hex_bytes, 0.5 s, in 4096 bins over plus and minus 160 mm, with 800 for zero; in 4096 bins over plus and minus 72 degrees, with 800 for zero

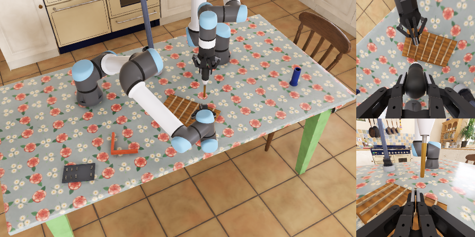R 105 1286 1258, -7 16 99, 100 0 7, 2. L 119 1095 1332, 0 100 -2, -98 1 19, 36. Camera 2151, -1 73 68, 100 1 0

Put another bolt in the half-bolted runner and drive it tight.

7188ECAED7F88297FCFF37837E39137F57FB7ECB0D
